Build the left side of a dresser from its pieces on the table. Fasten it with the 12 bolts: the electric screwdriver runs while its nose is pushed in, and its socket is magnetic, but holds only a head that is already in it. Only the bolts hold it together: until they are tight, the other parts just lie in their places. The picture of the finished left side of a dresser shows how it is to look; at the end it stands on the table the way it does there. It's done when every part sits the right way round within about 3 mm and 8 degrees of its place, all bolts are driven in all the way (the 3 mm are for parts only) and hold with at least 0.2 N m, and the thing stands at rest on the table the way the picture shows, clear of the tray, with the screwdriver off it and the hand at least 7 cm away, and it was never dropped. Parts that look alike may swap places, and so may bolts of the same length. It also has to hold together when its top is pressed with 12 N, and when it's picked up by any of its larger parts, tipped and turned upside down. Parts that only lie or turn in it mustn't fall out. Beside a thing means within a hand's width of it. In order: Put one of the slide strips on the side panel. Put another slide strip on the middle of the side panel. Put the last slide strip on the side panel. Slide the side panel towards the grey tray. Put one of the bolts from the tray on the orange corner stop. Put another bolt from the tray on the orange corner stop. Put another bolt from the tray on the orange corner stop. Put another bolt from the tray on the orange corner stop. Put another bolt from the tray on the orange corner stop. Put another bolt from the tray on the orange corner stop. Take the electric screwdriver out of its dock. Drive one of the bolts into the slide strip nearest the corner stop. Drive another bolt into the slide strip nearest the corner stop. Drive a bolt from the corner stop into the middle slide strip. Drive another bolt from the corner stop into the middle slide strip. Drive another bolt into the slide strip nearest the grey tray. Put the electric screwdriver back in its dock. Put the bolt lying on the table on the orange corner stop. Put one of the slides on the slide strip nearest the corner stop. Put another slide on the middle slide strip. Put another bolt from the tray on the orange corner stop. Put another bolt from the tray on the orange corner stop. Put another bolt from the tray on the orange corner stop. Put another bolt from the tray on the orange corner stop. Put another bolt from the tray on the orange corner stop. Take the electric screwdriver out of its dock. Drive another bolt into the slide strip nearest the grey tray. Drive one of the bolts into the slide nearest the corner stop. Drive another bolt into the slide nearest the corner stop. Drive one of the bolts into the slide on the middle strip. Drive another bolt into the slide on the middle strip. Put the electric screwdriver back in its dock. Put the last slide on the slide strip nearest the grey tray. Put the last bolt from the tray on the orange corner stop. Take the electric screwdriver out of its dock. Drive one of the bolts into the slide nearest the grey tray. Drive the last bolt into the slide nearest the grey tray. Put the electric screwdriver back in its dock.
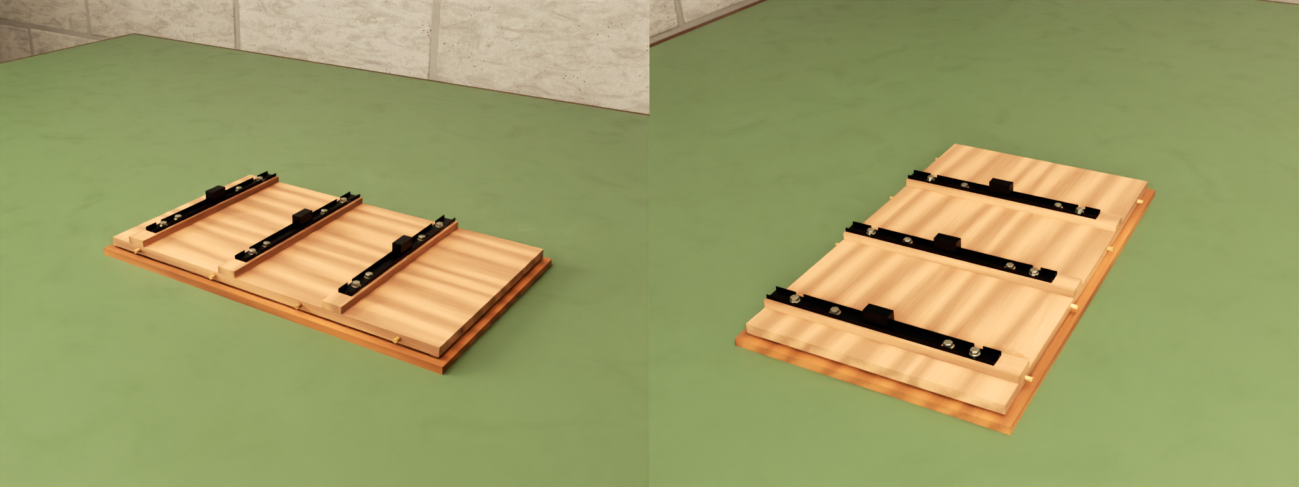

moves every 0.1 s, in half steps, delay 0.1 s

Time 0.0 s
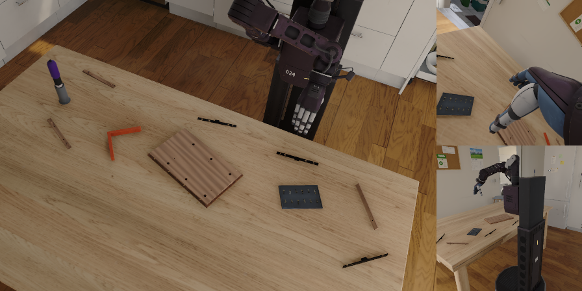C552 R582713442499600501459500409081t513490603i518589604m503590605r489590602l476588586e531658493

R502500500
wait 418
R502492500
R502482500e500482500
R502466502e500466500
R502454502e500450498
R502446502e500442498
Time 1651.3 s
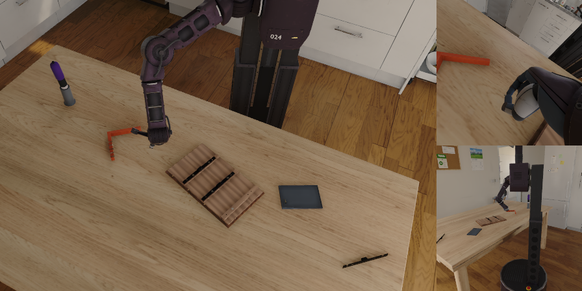C552 R456790473470595496524512596000t515534590i516545591m506538553r492536547l482535543e466692487

R448500520500482504500t500505497i500498500
R450498518498482504500t501505497
R450500518498482504500e484502527
R449500516498482506500i501497499
R446502518498480506500
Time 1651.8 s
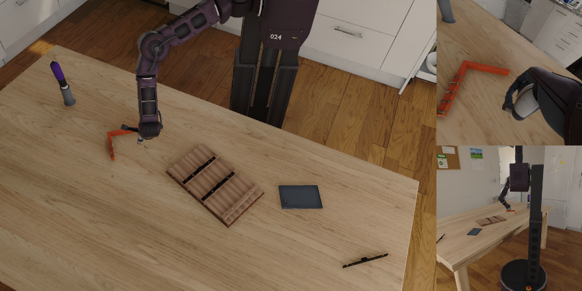C552 R442791478468594490507513599000t515535590i516543590m506537553r492536547l482535543e463692493

R447502516498480506500
R449502516500482506500i500497499
R449502516498482506500
R449500516498482504500e492506525
R451498516498482504500
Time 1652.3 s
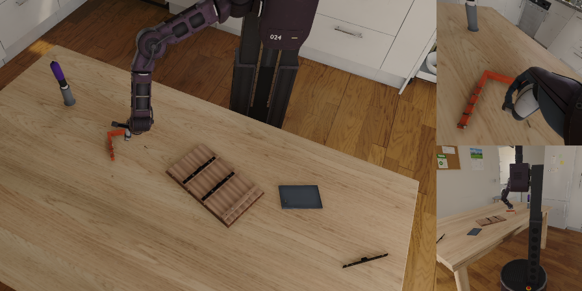C552 R430792481466593484493514599000t515535590i517543591m506537553r492536547l482535543e461693497

R449496516498482504500
R447498514498482506500
R451506512498484504500
R463520509498486504500
R477526508
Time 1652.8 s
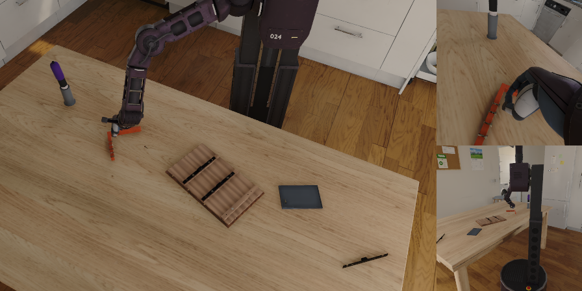C552 R415792485466591477476515596000t515535590i516543591m506537553r492536547l482535543e459694502

R492526505498496502500
R502518502
R504510502
hold
hold
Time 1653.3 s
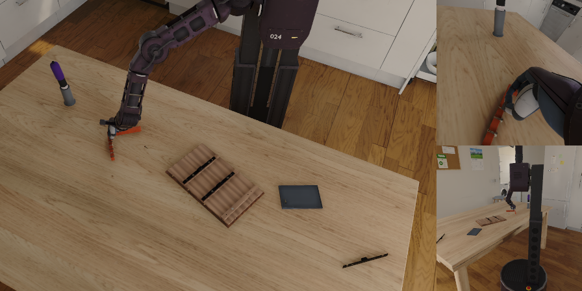C552 R412797486466590474472516595000t515535590i516543591m506537553r492536547l482535543e462700501

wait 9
R504502498502500500500
R504506498
R504508498
R502508500
hold
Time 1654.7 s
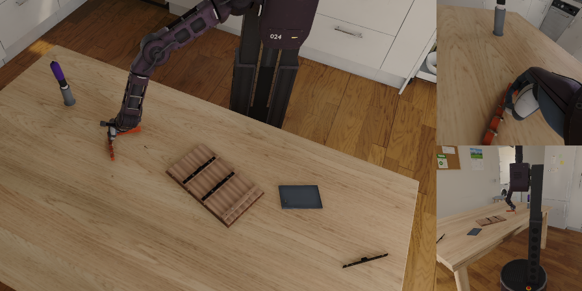C552 R413799486466591475472516595000t515535590i516543591m506537553r492536547l482535543e463702500

R502502500
R502500500
hold
hold
hold
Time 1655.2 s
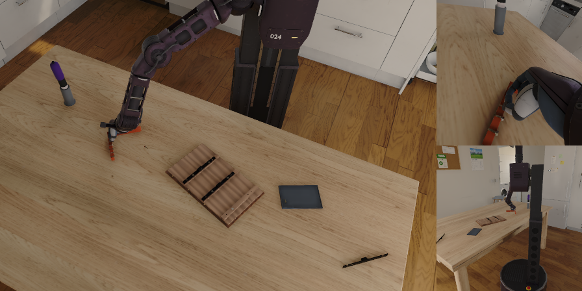C552 R412800486466591475472516595000t515535590i516543591m506537553r492536547l482535543e464703500

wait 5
R502500502
hold
R502502500
hold
hold
R498500498
hold
R496500498
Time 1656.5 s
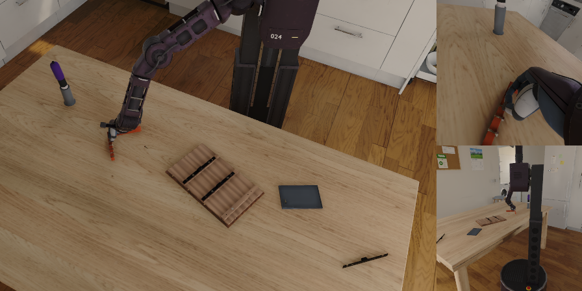C552 R412800486466591475472515595000t515535590i516543591m506537553r492536547l482535543e465704500

hold
hold
R502500500
hold
Re497506510
hold
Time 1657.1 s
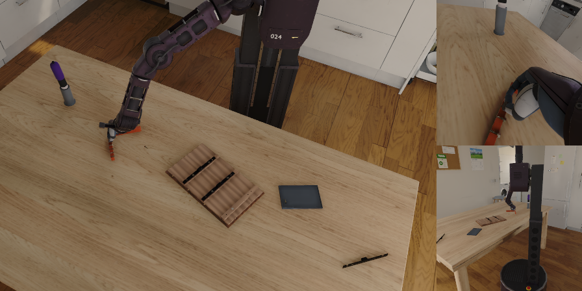C552 R412800485466591475472515595000t515535590i516543591m506537553r492536547l482535543e465704500

hold
hold
Rt500503498i500499499m500500502r500500501l500500501
Rt500498500i499503501m500499503r500497503
Rt500495500i499507501m500500506r500498507l500499503
Rt500495501m500499505r500499504l501498506
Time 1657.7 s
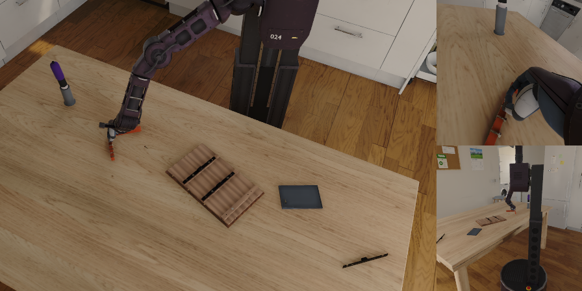C552 R412800485466591475472515595000t514534590i516543590m506537555r492534549l481535544e464705501

Ri499508502r500500503
Ri499507502m500500502r500500502
Rt500499500m500500502
Ri499506503m499500503r500500502
hold
Ri498506503
R502492502
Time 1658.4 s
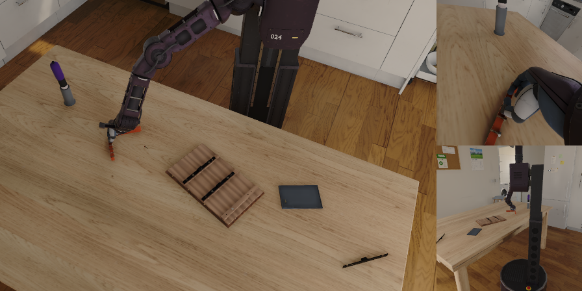C552 R412800485466591475472515595001t515529590i516549590m505536562r492534555l482533550e464705501

R506484502i498506503
R516480507
R527482510i500498500
R531484512i501496499
R525488512i501496498
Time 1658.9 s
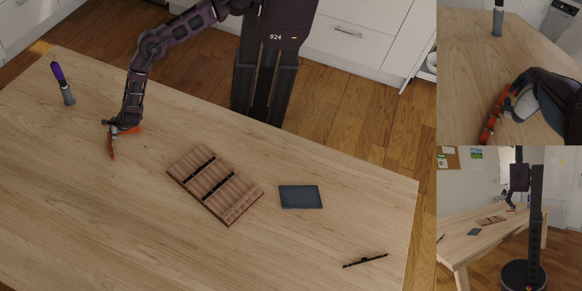C552 R414797486466591475472516595004t514529590i514554593m505536562r492534555l482533550e461699503

R516494507
Ri500498499
R504498500
hold
hold
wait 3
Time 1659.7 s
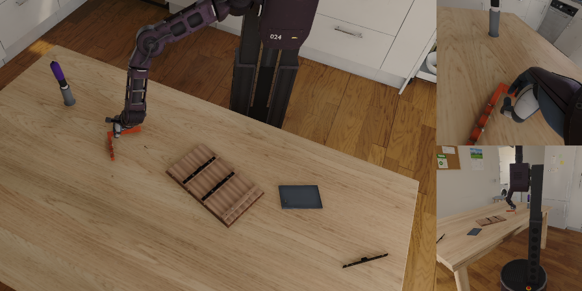C552 R417796488466591475472516595001t514529590i515550592m505536562r492534555l482533550e459696504

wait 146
R502492500
R502482500
R502470500
R502462502
R500462502
R502466502
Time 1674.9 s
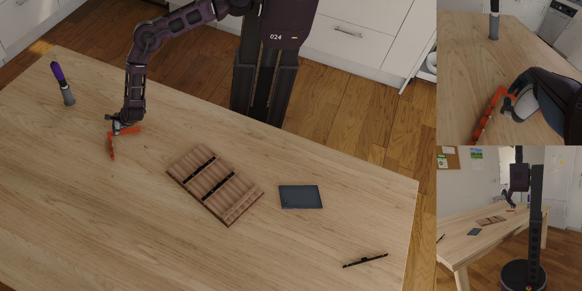C552 R417791488466591475472516595001t514529590i515550592m505536562r492534555l482533550e457692506

R502476502
hold
R502496500
hold
hold
hold
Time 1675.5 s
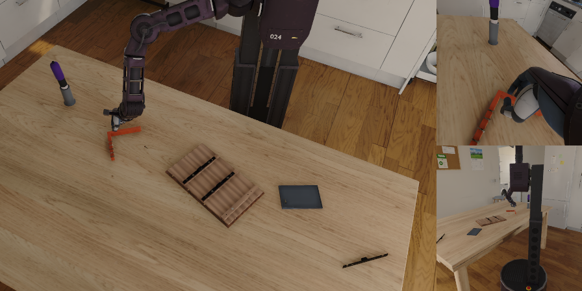C552 R417786488466591475472516595001t514529590i515550592m505536562r492534555l482533550e455688509

hold
B499497500
B495490500
B490479500
B485468500
B482458500
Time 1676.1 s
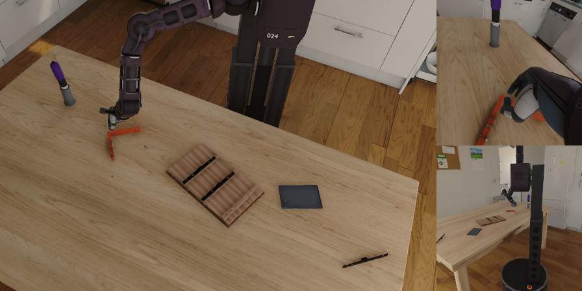C552 R412786490466591475472515595001t514529590i515550592m505536562r492534555l482533550e451688511

B479452500
B477448500
B475447500
B476448500
B479453499
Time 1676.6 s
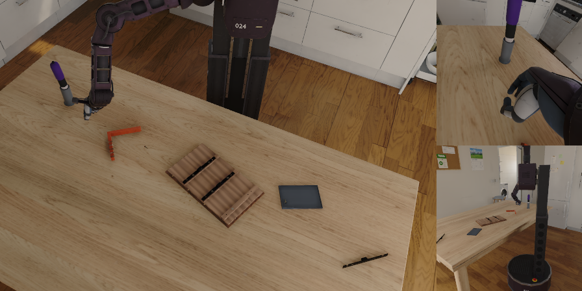C552 R386786502466591475472516595001t514529590i515550592m505536562r492534555l482533550e426688522

R504498500500500502500 B482460499
B486469500
R506496498 B491480501
hold
R506496496
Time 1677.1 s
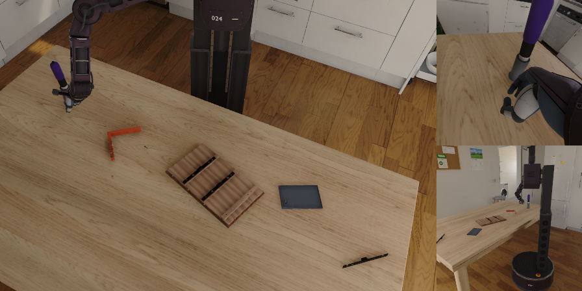C552 R369786510466590475472516595001t514529590i515550592m505536562r492534555l482533550e407688530

hold
hold
hold
hold
hold
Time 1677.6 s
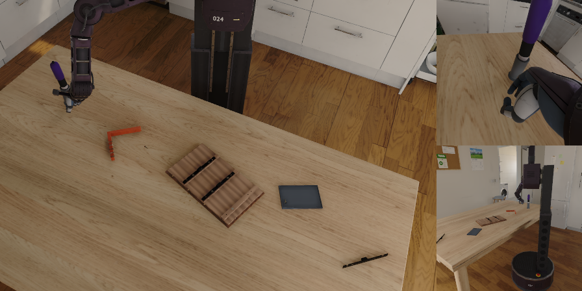C552 R369786509465591475472515595001t514529590i515550592m505536562r492534555l482533550e407688530

hold
hold
hold
hold
hold
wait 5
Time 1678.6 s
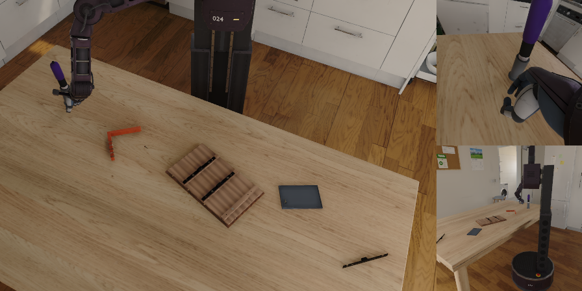C552 R369786509465590475472515595001t514529590i515550592m505536562r492534555l482533550e407688530

R504498500
R521500494498508496500
R541500485495520492500
R566502475491532487500
R583502468491538483500
R595504461494542479500
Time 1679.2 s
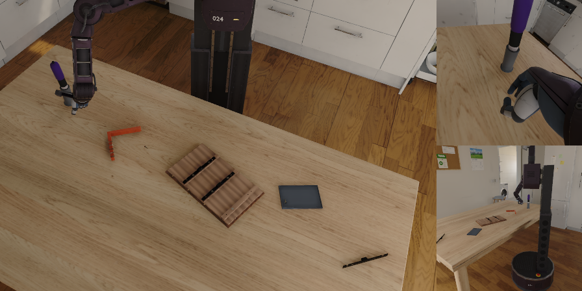C552 R378787506467591476487521597001t514529590i515550592m505536562r492534555l482533550e408688529

R601504458494544477500
R604506456496544478500
R604506454498542478500
R600504455500540480500
R599502459502540480500
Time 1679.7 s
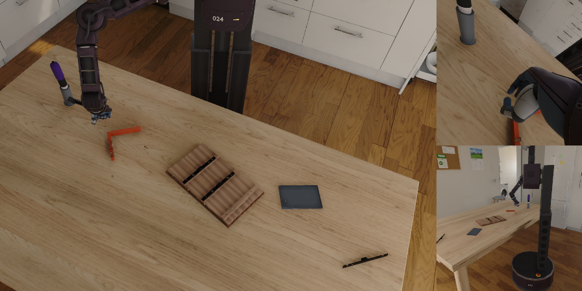C552 R402788496477596483526523594001t514529590i515550592m505536562r492534555l482533550e410691523

R603502462504538480500
R605504462504538480500
R605504462504536480500e527520464
R603504462505536480500
R603504462505534482500
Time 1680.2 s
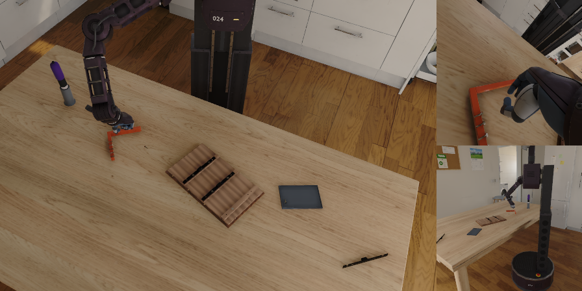C552 R427789487488599491557514581001t514529590i515550592m505536562r492534555l482533550e416696516

R597506461507534484500
R589508465507530486500
R577512468507528486500
R554524478503520490500
R529538486
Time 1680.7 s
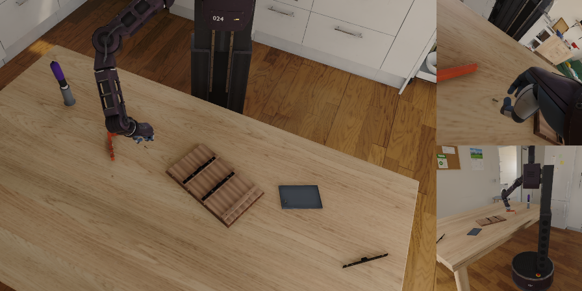C552 R448792478499600499577501564001t514529590i515550592m505536562r492534555l482533550e424702508

R510542495500504498500
R504536498
R502520500
hold
R500500502
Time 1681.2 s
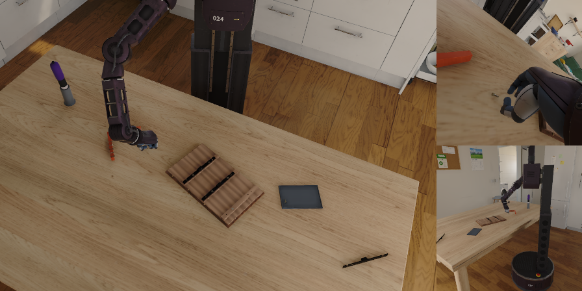C552 R451799477501600499579500561001t514529590i515550592m505536562r492534555l482533550e431709505

hold
hold
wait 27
R502502502500496500500
R497510510500488500500
R491518515500478502500
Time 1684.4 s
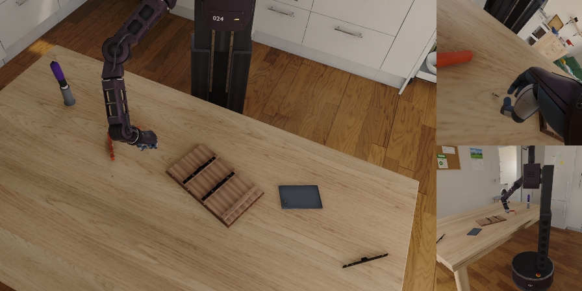C552 R450800477501600499579500562001t514529590i515550592m505536562r492534555l482533550e431709505

R489522517500476502500
R493520512500480500500
R497518508500488500500
R500512502
R502508500
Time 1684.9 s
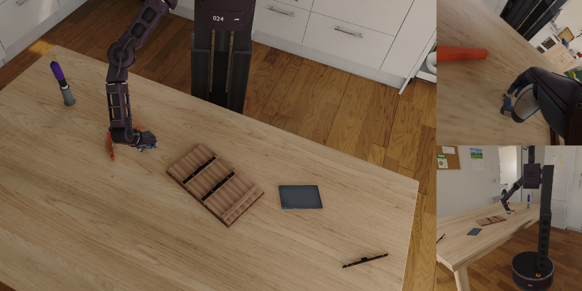C552 R448804480501600499568500573001t514529590i515550592m505536562r492534555l482533550e435713504

R502502500
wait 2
Ri500500501
hold
Rt500504500i500496501
hold
